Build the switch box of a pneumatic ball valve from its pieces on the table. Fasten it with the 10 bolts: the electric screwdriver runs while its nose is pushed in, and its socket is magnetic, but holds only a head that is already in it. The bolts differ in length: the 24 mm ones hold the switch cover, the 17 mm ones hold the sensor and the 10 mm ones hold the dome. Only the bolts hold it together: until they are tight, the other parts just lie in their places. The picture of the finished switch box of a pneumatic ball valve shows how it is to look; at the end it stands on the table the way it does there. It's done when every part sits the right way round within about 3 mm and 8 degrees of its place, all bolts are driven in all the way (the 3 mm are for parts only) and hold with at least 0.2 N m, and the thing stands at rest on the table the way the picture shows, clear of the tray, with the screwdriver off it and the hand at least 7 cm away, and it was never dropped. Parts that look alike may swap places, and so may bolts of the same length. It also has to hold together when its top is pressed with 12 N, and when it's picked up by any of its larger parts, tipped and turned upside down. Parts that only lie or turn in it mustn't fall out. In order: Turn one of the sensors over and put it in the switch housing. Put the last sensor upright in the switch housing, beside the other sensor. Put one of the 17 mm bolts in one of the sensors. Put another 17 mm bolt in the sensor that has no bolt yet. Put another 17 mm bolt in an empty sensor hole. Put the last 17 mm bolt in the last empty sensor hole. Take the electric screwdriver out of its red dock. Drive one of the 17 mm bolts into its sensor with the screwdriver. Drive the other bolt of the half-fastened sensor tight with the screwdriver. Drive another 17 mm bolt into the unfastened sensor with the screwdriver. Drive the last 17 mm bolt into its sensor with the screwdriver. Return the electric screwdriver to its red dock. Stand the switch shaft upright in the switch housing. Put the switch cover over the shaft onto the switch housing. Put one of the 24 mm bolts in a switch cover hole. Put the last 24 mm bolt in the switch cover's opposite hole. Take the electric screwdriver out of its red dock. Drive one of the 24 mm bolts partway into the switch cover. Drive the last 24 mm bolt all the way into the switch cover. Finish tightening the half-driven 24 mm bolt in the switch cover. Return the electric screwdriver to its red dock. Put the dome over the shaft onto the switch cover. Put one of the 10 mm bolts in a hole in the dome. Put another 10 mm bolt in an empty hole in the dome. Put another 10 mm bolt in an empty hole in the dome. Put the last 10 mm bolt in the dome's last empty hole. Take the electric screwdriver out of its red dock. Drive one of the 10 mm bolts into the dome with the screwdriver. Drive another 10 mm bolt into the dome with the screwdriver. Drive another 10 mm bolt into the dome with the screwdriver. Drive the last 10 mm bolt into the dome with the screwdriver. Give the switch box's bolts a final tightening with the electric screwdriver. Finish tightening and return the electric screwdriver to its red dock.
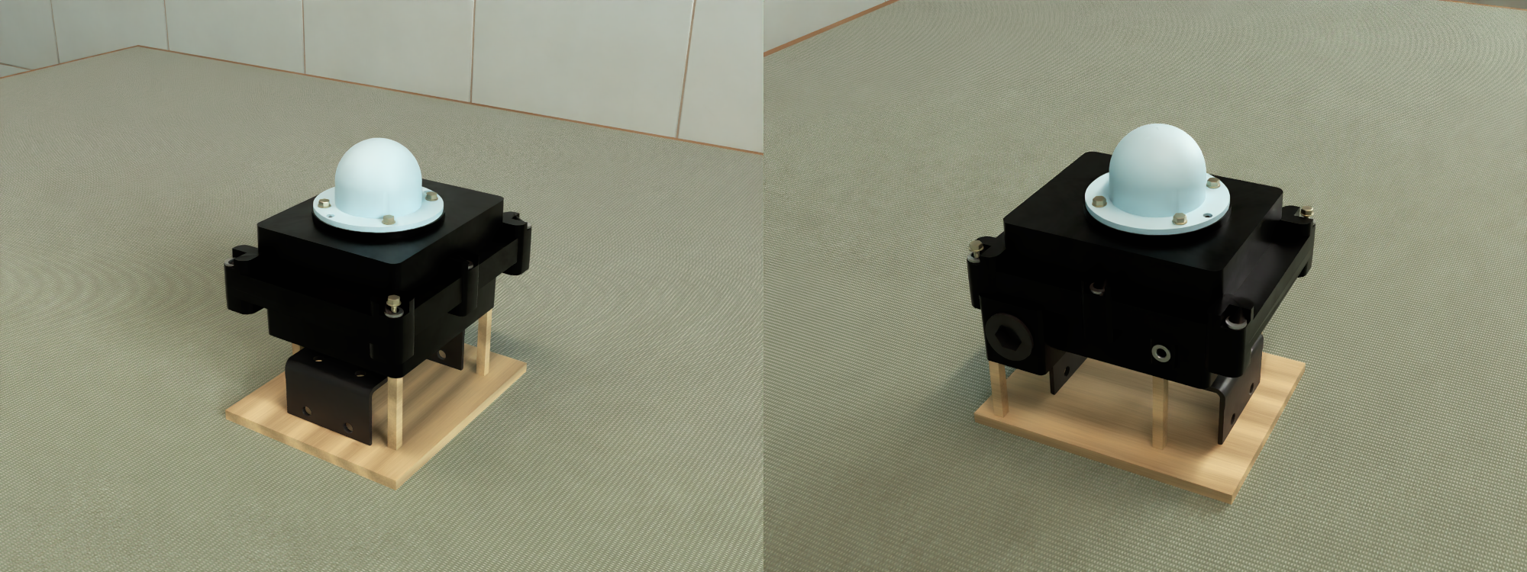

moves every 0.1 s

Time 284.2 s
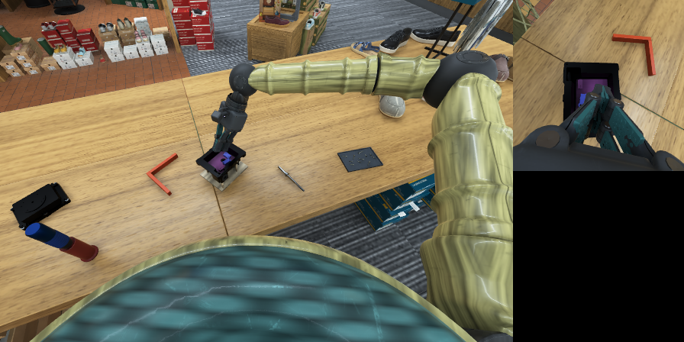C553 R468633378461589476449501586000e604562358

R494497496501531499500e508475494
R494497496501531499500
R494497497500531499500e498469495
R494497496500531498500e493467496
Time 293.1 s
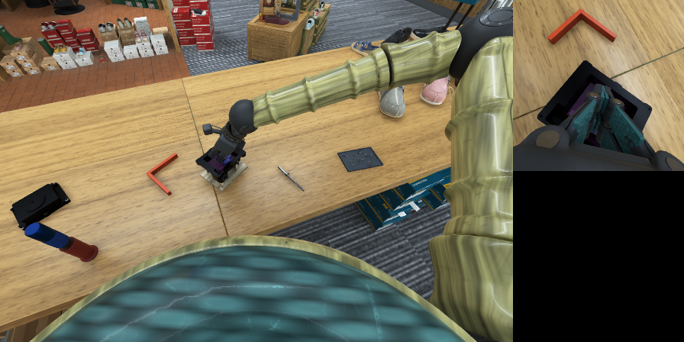C553 R464640374453587516532500595000e602544356

hold
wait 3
R500500500
R501500499
hold
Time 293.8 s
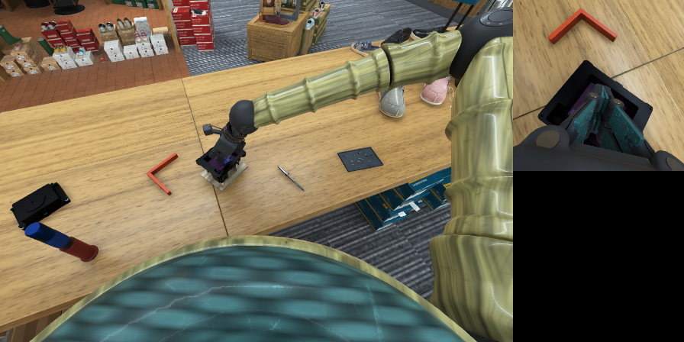C553 R464640374453587516532500595000e602544356

R501500499
hold
R501500500
R501500500
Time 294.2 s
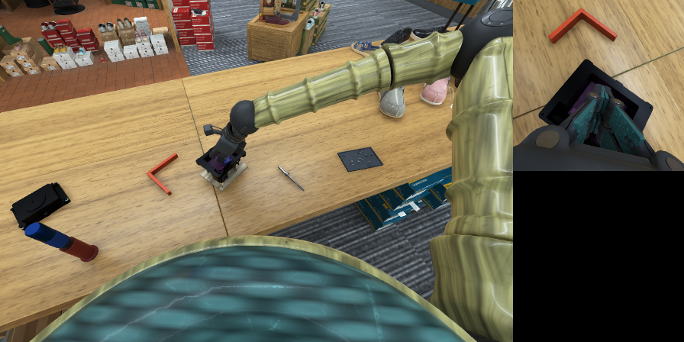C553 R465640374453587516532500595000e602544356

hold
hold
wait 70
R500498500
R500491499
